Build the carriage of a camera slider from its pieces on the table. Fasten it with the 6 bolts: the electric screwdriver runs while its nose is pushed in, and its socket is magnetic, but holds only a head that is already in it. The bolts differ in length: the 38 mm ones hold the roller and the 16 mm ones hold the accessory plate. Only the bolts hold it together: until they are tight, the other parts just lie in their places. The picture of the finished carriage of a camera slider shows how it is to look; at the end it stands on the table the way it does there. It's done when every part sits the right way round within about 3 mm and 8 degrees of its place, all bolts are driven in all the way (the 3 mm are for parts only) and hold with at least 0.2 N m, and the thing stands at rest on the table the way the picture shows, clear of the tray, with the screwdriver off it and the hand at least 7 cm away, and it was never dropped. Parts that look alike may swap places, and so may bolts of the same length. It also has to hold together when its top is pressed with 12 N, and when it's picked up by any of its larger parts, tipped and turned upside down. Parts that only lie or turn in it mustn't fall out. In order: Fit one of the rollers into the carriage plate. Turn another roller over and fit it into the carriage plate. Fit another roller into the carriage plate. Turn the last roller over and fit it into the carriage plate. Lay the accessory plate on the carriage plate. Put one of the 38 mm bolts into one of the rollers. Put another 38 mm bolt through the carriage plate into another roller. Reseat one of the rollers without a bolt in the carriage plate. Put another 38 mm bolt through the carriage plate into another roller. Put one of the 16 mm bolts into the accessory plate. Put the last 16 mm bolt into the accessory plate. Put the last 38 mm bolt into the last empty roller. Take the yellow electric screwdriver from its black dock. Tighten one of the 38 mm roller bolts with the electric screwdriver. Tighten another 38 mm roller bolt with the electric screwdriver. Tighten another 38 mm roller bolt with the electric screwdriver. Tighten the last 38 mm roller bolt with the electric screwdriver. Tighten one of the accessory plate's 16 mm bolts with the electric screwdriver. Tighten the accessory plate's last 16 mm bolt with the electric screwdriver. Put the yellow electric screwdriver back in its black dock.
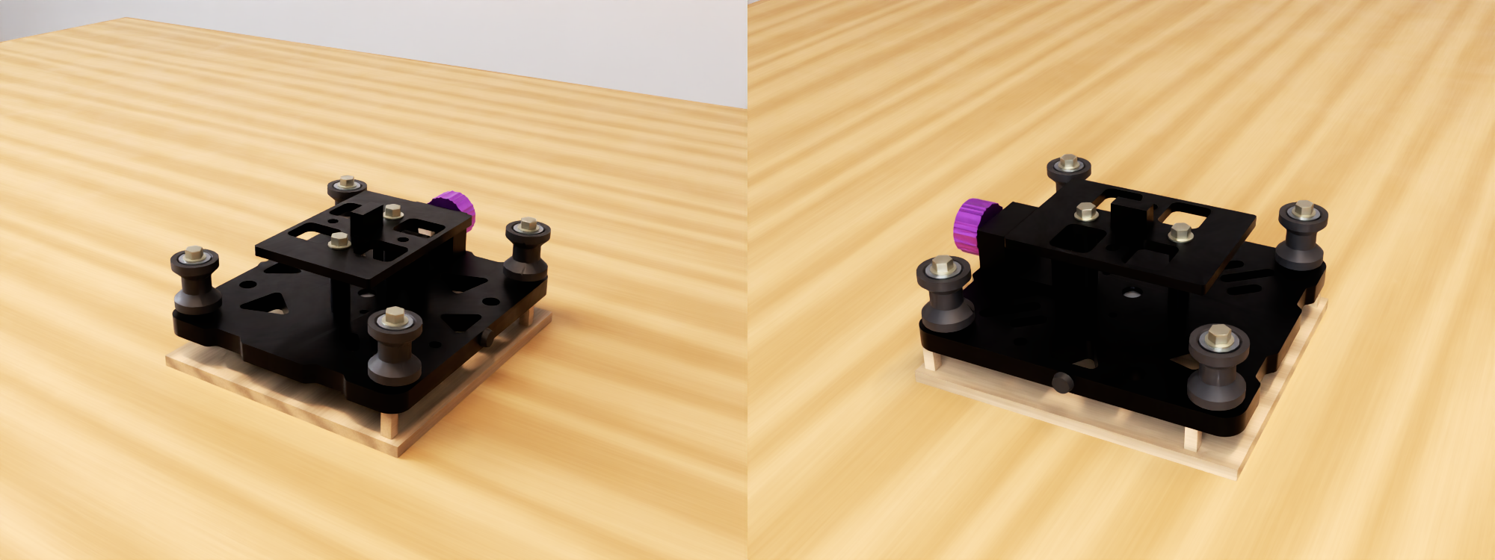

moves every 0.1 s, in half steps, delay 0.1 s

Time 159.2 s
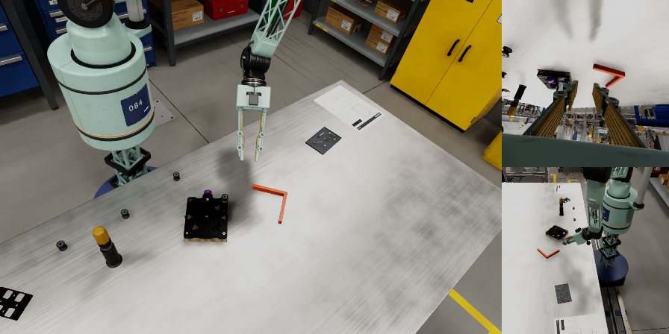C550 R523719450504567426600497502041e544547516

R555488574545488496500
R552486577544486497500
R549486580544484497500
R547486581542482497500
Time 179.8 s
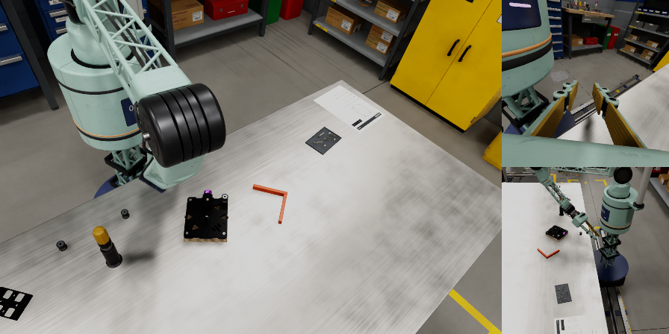C550 R453739476505549587600496496041e479596351

R507480397477498502500
R510484394475494503500
R511486390475494503500
R512496393477496502500
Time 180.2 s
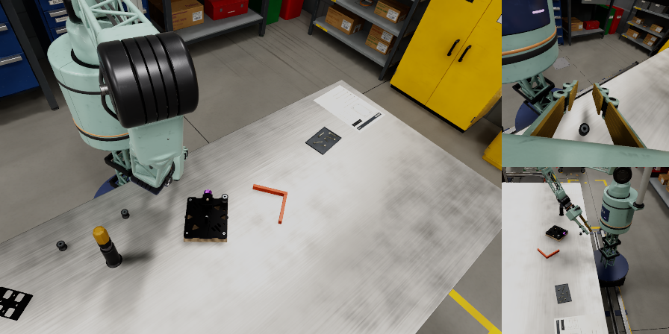C550 R453734455506562578600495496041e469572350

R511510402480498503500
R506522436488500502500
R503530473494500500500
R500524496
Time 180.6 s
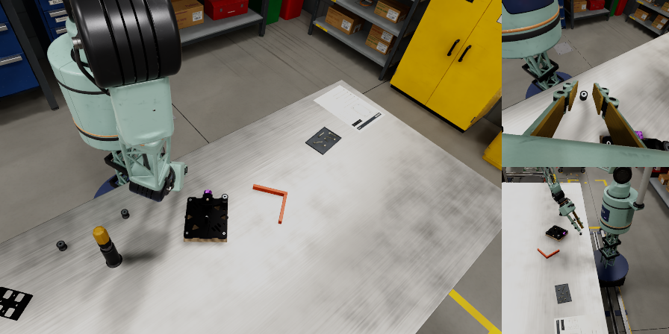C550 R455735436505572570600496497041e464560352

hold
R500502500498500501500
hold
hold
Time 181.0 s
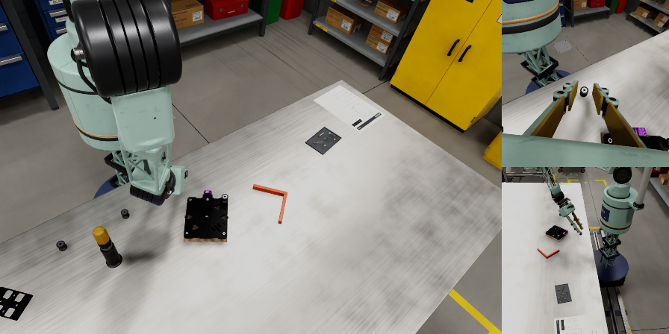C550 R455738436505572569600496498041e465563351

hold
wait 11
R500504500
R500512500
R501520502
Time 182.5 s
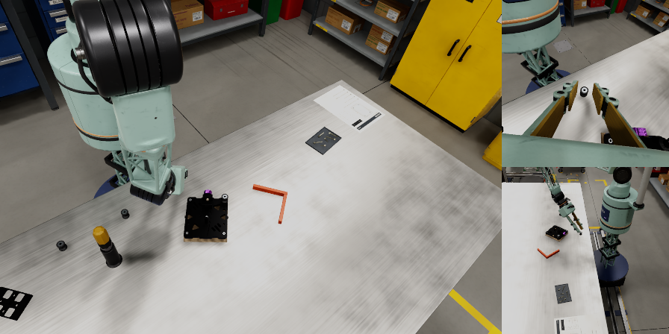C550 R455738436505573569600496497041e465563351

R501524502
R502524499
R501522497
R500518500
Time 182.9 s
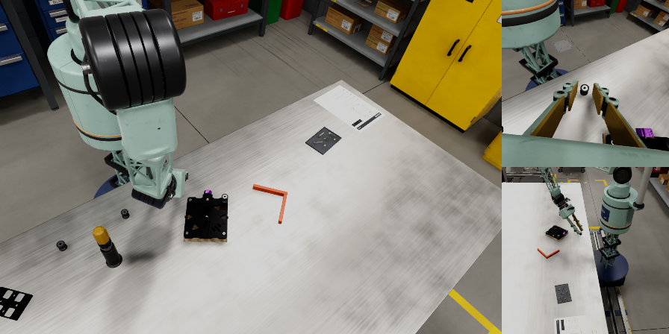C550 R456743436504572569600496498041e466568350

R498512501
R498506501
hold
R500500500
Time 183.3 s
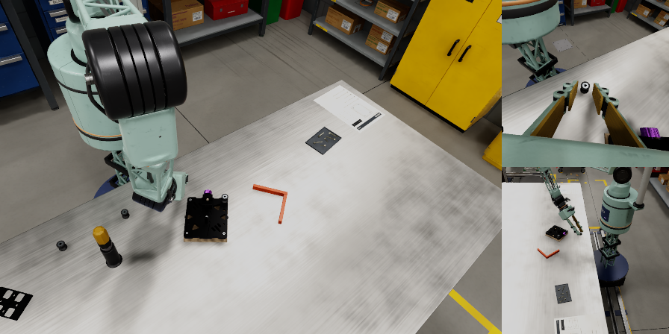C550 R455745436504572569600496498041e466571349

hold
R500500500500500500470
hold
hold
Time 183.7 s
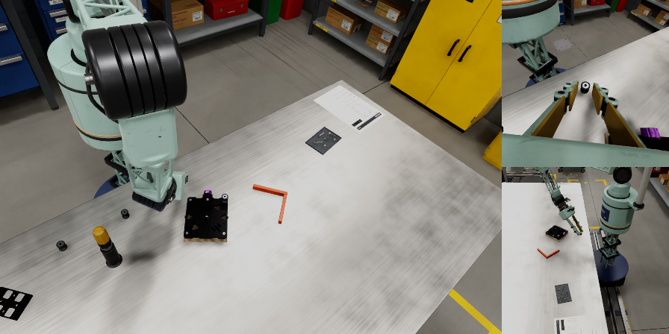C550 R455746436505572569600496498031e466571349

hold
hold
hold
R500496500
R499486498
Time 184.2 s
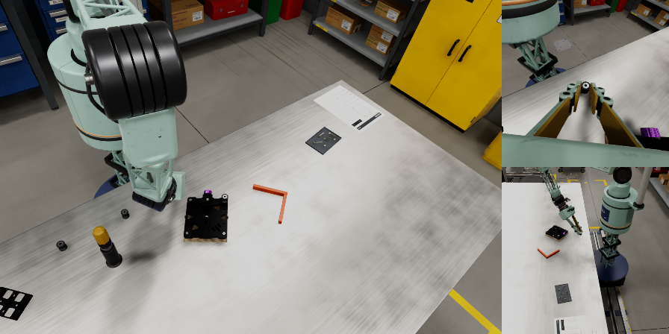C550 R455745436505572569600496497023e466571349

R499472498
R500458500
R499460503
R499476503
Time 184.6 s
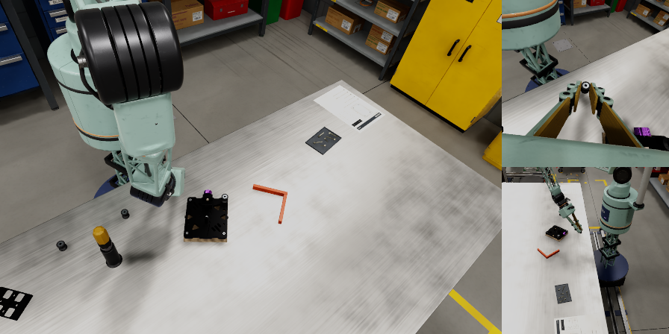C550 R455739436505573568600496497023e465565350

R500494500
hold
hold
hold
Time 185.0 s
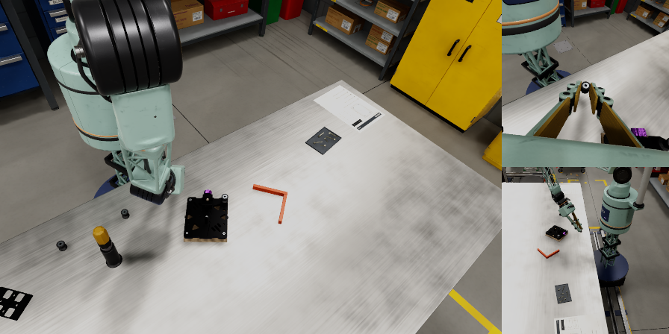C550 R455737436504572569600496498023e465562351

hold
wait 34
R500496500
R499484496
R499474485494504502500
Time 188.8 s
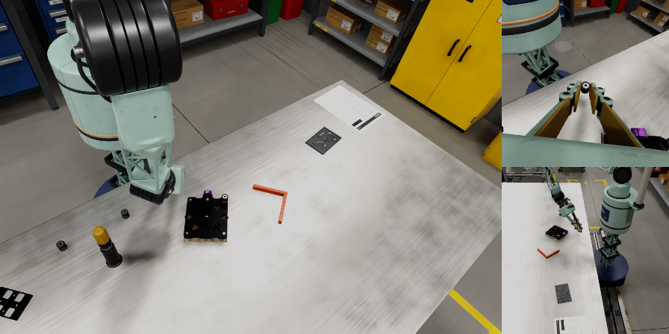C550 R455737436505572569600496497023e465562351

R500476464484510504500
R500484449476516505500
R499494441472522506500
R499500441470524507500
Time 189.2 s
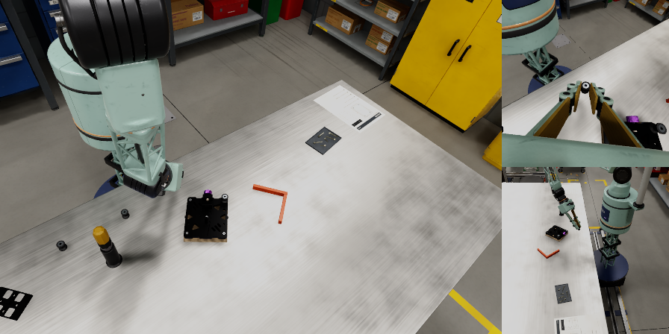C550 R455733429508579561600498491023e461551353

R498502448473522508500
R498500454477520506500
R499500456479520506500
R499502456481522505500
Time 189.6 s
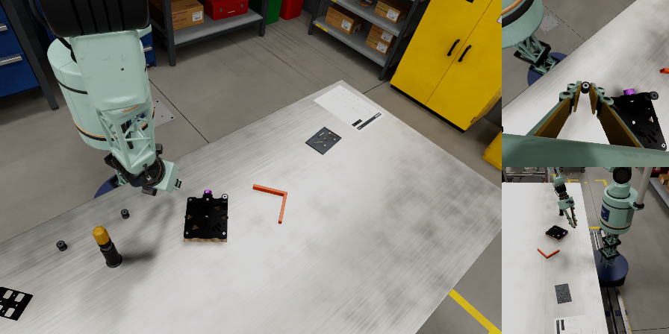C550 R454733418512589545597499475023e455543355

R499504456483522506500
R501504455483520506500
R501504457483520506500
R499502456481518507500
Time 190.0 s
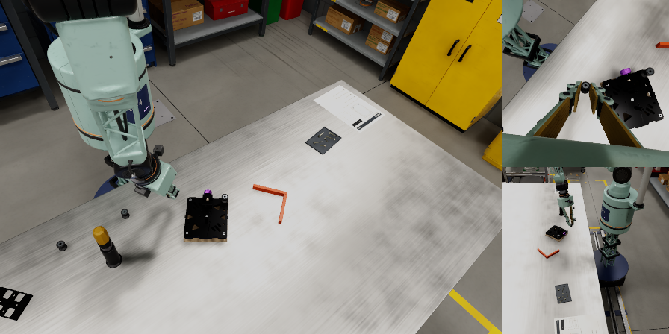C550 R454733409514594532592499461023e453540355

R496500455482516509500
R498502454480514509500
R499502456481512511500
R501502455480510514500
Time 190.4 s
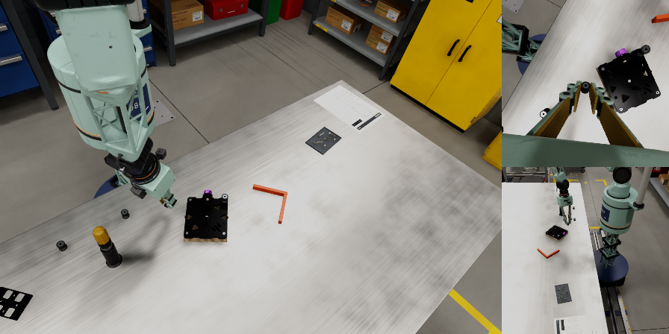C550 R453734401513597520587499450023e453537357

R501500457480510516500
R504502458480508516500
R502502459481508518500
R502502459481508518500
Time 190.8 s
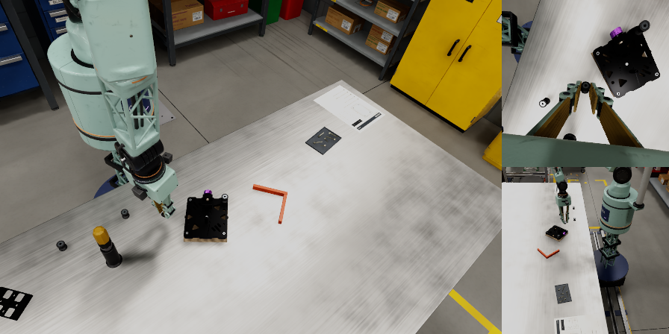C550 R453734392505600507583499444023e460535361

R503500461483508519500
R501500461485508518500
R501500461485508518500
R498500460483508517500
